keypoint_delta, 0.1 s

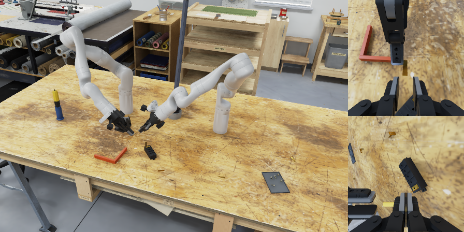R -213 939 1347, 70 67 -23, -64 74 21, 1. L -139 908 1339, -64 74 21, 31 0 95, 19. Camera 1078, 2 53 85, 100 -3 0

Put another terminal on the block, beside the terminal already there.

R500500500497503501503497499 L496507501498498499498498499
